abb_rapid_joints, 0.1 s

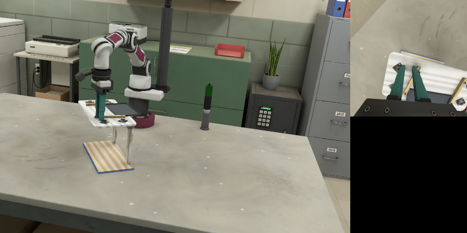R joints 0 53 43 -32 102 -167, 538 2 207, -1 -1 -100, -70 -71 1, 18. Camera 1778 473 669, -94 -15 -32, -19 98 9
MoveAbsJ [-0.3,52.9,42.6,-31.7,102.2,-166.9], vmax, fine, tool0;
g_MoveTo 18.4;

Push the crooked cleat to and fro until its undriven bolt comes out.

MoveAbsJ [-0.4,53.2,42.1,-31.8,102.3,-167.7], vmax, fine, tool0;
g_MoveTo 28.0;
